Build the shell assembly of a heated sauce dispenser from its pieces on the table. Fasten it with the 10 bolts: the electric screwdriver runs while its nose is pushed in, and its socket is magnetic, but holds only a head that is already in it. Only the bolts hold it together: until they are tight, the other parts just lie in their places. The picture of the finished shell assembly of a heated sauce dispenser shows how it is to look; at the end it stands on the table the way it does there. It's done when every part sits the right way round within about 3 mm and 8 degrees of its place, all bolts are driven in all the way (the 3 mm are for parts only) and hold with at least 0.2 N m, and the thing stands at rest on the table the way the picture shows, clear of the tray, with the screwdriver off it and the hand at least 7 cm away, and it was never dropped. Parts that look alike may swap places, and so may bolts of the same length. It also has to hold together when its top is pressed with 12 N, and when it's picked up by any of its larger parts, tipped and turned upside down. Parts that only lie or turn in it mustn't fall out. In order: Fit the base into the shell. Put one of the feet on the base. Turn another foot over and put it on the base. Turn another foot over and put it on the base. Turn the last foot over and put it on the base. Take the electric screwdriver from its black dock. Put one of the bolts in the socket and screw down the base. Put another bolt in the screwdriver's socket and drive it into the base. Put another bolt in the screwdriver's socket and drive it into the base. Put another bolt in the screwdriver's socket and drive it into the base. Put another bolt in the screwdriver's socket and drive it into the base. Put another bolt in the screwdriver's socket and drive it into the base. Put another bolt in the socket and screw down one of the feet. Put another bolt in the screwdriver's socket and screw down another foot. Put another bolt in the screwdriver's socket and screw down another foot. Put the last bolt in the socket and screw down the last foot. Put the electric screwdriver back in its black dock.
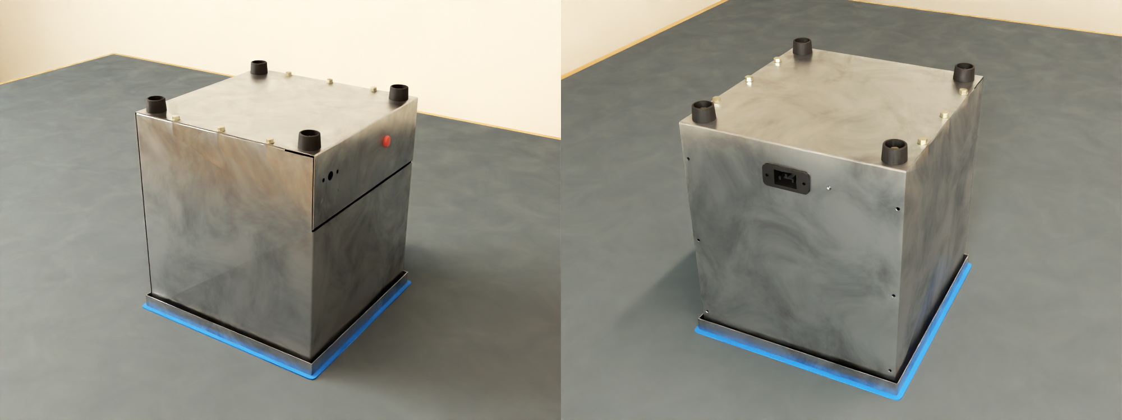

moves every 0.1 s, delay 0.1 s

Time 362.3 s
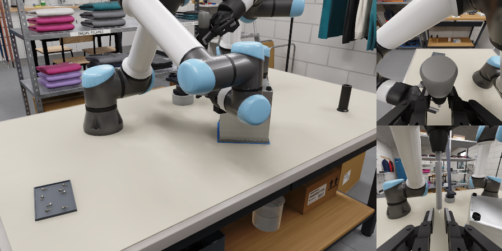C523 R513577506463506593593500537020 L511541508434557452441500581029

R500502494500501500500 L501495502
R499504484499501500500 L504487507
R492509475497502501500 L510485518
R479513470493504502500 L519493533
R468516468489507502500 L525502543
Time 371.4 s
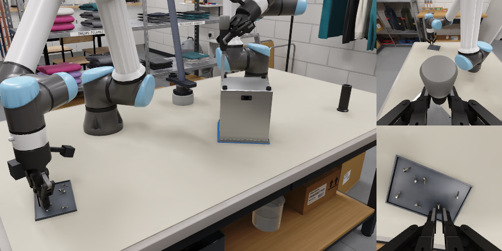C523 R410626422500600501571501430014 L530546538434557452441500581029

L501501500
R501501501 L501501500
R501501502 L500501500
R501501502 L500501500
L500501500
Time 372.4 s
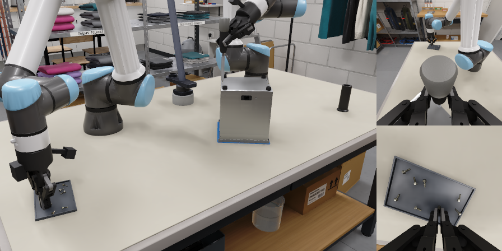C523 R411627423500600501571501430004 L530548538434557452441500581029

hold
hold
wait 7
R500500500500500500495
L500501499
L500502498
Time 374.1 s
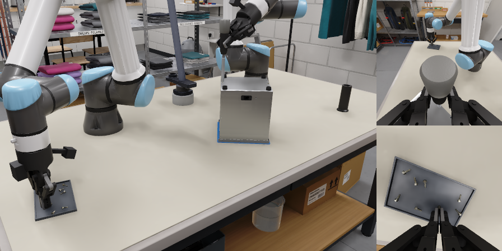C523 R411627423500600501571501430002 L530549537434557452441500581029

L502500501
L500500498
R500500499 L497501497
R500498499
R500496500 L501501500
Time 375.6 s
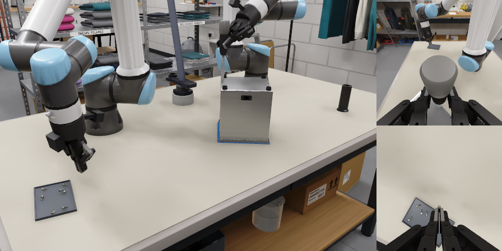C523 R433609439503596527581513444002 L530550538434557451441500581029

R532488524517491496500
R532489523517491496500
R531490521517491496500
R531491520517491497500
R530489520516491497500
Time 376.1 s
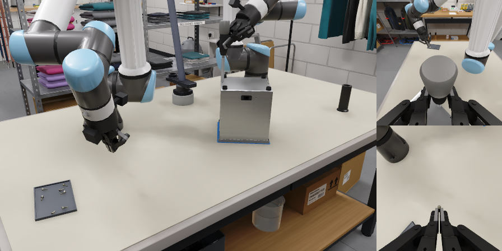C523 R451602451501584554591521464002 L530550538434557451441500581029

R530489521516491497500
R529489521516492496500
R529490522517492496500
R529489522517491497500
R529489521517491497500
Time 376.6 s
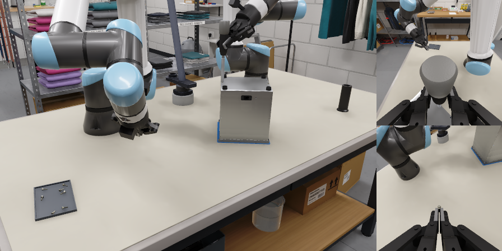C523 R467596462495566575596523486002 L530550538434557451441500581029

R530489521517491497500
R531489521517491497500
R532488522517491497500
R533488523517492497500
R534488524517492497500
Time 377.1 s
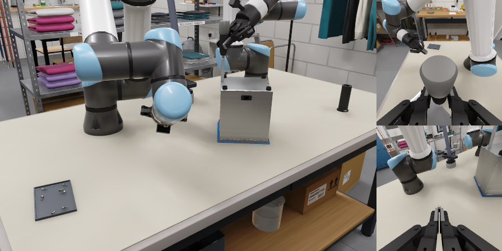C523 R483589474484543589598518509002 L530550538434557451441500581029

R535488524516491497500
R536488525516491497500
R539487527516492497500
R539487531515493498500
R538487534513494498500
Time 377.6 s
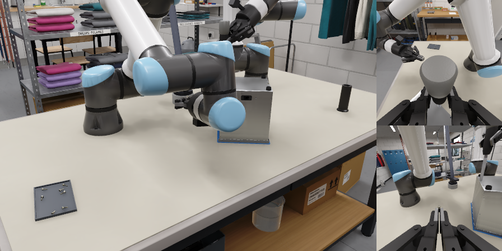C523 R502582487470518594595507529002 L530550538434557452441500581029

R528491535509496499500
R515495532506498499500
R504499525
R497500517
R496500509
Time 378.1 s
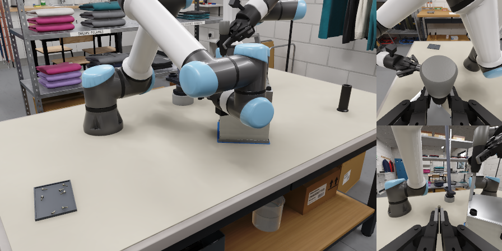C523 R514577504463506593593500537002 L530550538434557452441500581029

hold
hold
hold
hold
hold
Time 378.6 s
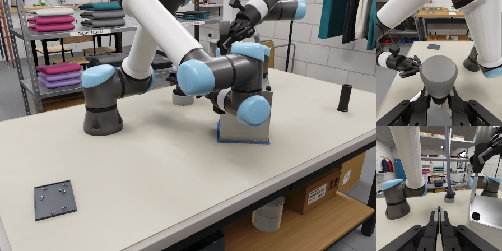C523 R513577506464506593593500536002 L530550538434557451441500581029

L500503500
L500504500
L500505500
L499504500
hold
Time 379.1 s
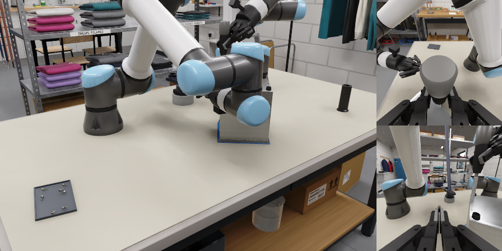C523 R513577506464506593593500536002 L530550538434557451441500581029

hold
hold
L500504499
hold
hold
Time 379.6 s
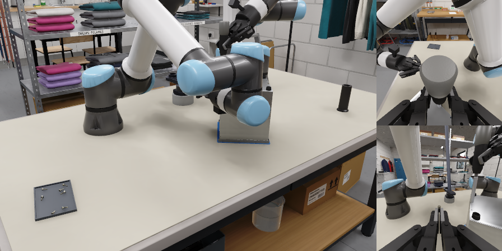C523 R513577506464506593593500536002 L530550538434557452441500581029

hold
L500504500
hold
hold
hold
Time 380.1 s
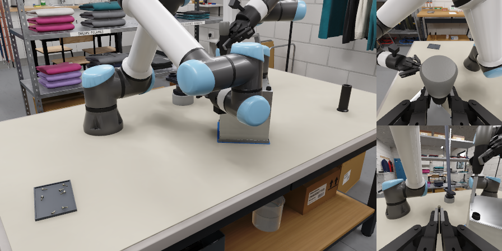C523 R513577506464506593593500536002 L530551538434557451441500581029

hold
hold
hold
hold
hold
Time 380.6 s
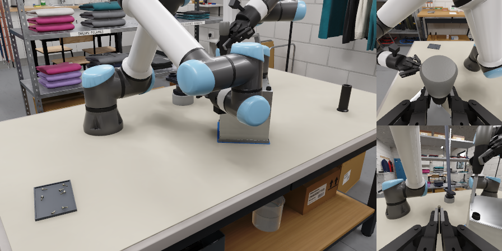C523 R513577506464506593593500536002 L530551538434557451440500580029

L500503500
hold
hold
hold
hold
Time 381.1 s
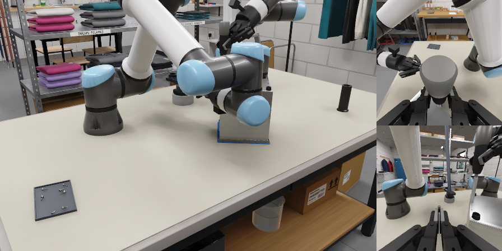C523 R513577506464506593593500536002 L530551538434557451441500581029

hold
hold
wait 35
L500501500
L499492499
L497484495
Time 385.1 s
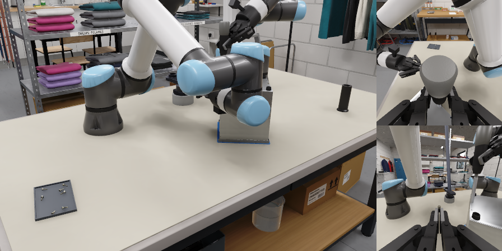C523 R513577506464506593593500536002 L530550538434557451441500581029

L491477484
L485475473
L480479466
L477483464
L477488464
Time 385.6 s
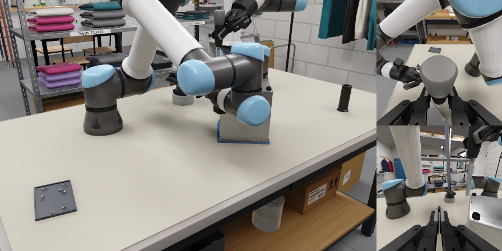C523 R513577506464506593593500536002 L523540527434558452441500581029

L479491465
L483495469
L487499476
L492504485
L496507492
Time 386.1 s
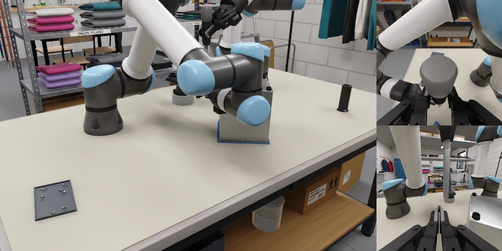C523 R513577506464506593593500536002 L513537510434558452441500581029

L499506497
L500504499
L500502500
L500502500
L500502500
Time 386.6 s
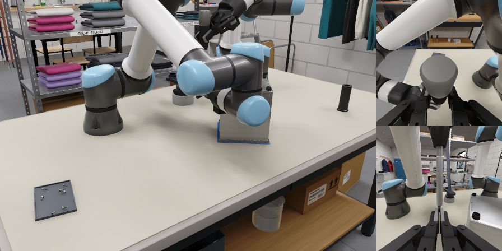C523 R513577506464506593593500536002 L512540508434557452441500581029

L500502500
hold
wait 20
L500502499
L501503499
L501504500
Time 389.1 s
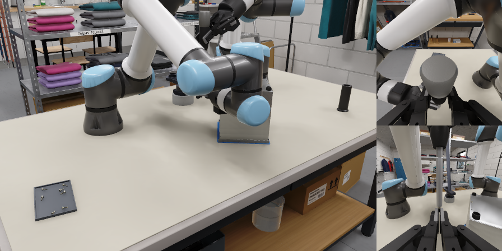C523 R513578506464506593593500536002 L512540508434557452441500581029

L500505500
L500505500
hold
L499503500
hold
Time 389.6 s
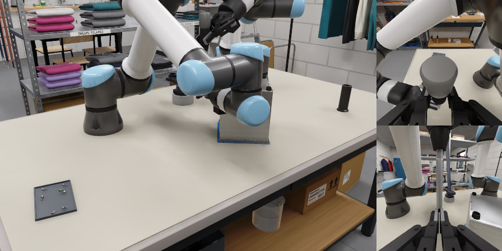C523 R513578506464506593593500536002 L512541508434557451441501581029

L500501500
L500499501
L500499501
hold
L500500500
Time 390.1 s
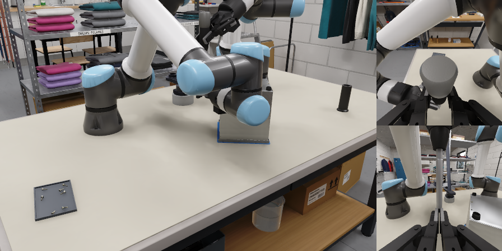C523 R513577506464506593593500536002 L512541508434557451441501581029

hold
hold
hold
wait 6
R500500500500500501514
R500500500500500501504 L500499500
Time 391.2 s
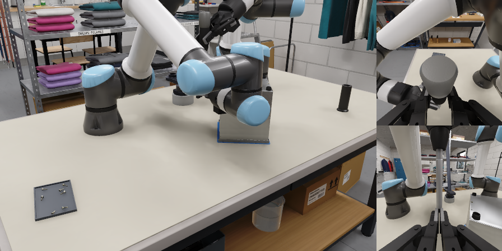C523 R513577506464506593593500536003 L512541508434557451441500581029

R500500500500500500500
L500498500
L500498500
hold
R500502495 L501495503
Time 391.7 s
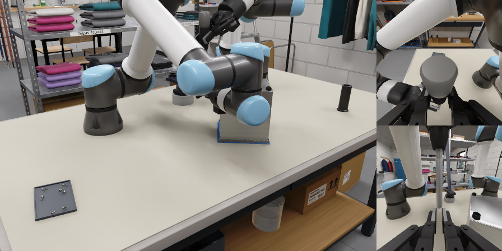C523 R513577506464506593593500536010 L512540508434557452441500581029

R499505484500499499500 L503487507
R491508474500496496500 L508485517
R478512468500491491500 L516492533
R469513468499488488500 L520500544
R466512471499487487500 L520504548
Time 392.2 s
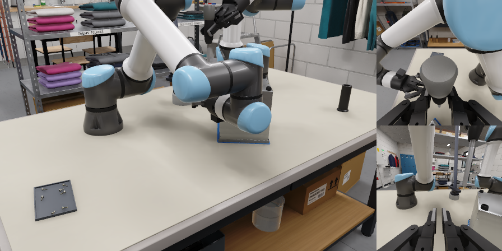C523 R507582494457510590590492544010 L517536518434557451441500581029

R468510474499486487500 L520506547
R470509476498486486500 L520506544
R471509478498486486500 L519507541
R474509481498486487500 L516509536
R476510482498486486500 L512510528
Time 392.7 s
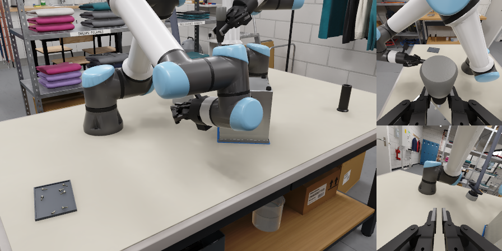C523 R490587481442524578573473563010 L528540542434556451441500580029

R476509482498486486500 L508512517
R477509482498486486500 L504511507
R477509481498485486500 L501506503
R478508481498486486500
R479508481498486486500 L500499500
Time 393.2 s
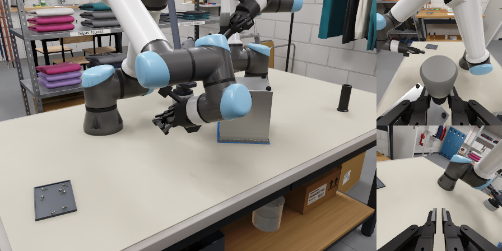C523 R478592471433542562547459578010 L531544549434557452441500581029

R479509482498486486500
R479510483498486486500
R478509484498486486500
R478509485498486486500
R480509485498486486500
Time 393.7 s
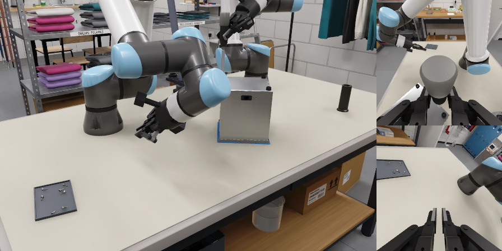C523 R466597462434560545515452586010 L531544549434557452441500581029

R481508483497486486500
R481508482497486486500
R480507483498486486500
R480507484498486486500
R479506483498486486500
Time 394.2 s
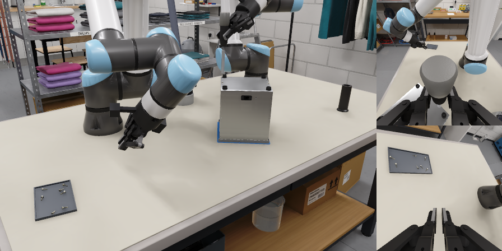C523 R455602453443577528482455587010 L531544549434557452441500581029

R479506482498486486500
R478508482497486486500
R478509482497487486500
R478509481498487486500
R477509480498486487500
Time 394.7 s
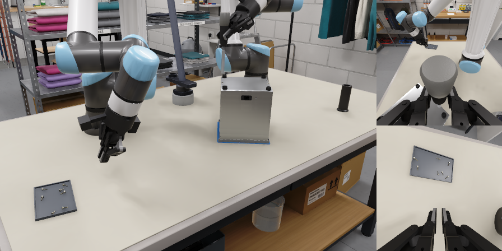C523 R443606443460591514451466580010 L531544549434557452441500581029

R476508480498486487500
R474508479498486486500
R471510478498487486500
R470513478498487486500
R470514476498487486500
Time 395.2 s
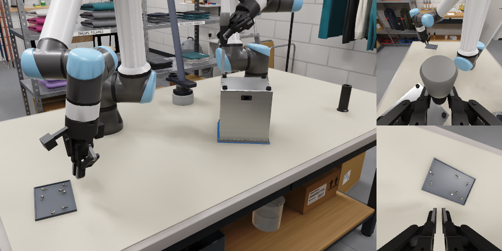C523 R429612432482598505427483566010 L531544549434557452441500581029

R471515476498488488500
R472517479499491490500
R479518485499494493500
R488518491
R497513496
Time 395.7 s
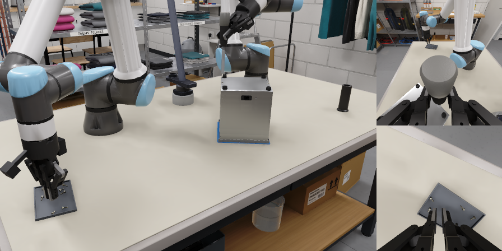C523 R415621422500600502415499553010 L531544549434557452441500581029

R500507499
hold
R500500500
hold
hold
hold
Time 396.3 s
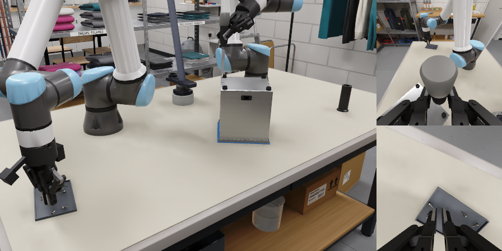C523 R415623421500600501415499553010 L531544549434557452441500581029

hold
hold
hold
hold
hold
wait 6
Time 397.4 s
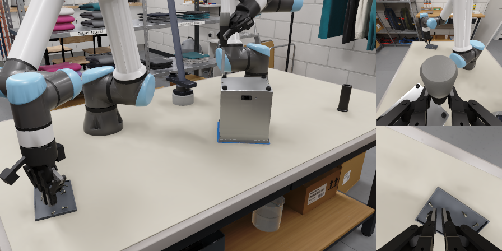C523 R415623421500600501415499553010 L531544549434557452441500581029

hold
hold
hold
hold
hold
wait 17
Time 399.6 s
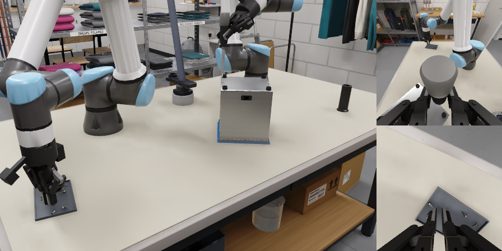C523 R415623421500600501415499553010 L531544549434557452441500581029

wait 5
R501497504 L500500500
R502492510 L500502500
R503484516 L500503500
R504477523 L500503501
R505473528 L500503501
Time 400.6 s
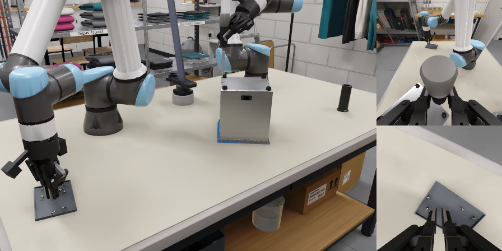C523 R416620425500600501415499553010 L531545549434557452441500581029

R506473530
R506476527 L500502500
R506478524 L500502501
R504482519
R503487514 L500501500
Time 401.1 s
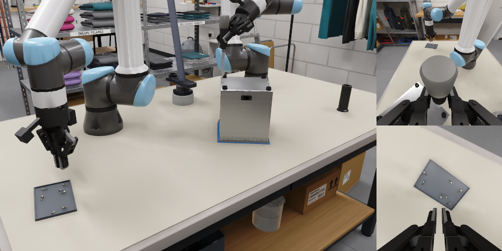C523 R419606440500600501415500553010 L531547549434557452441500581029

R502493509
R501497504 L500502500
R500499501
L500502501
hold
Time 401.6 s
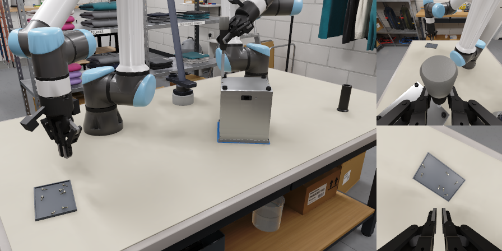C523 R420602444500600501415499553010 L531548549434557452441500581029

hold
hold
hold
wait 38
R497503500500503500500 L500501499
R493507500500507500500 L501502498
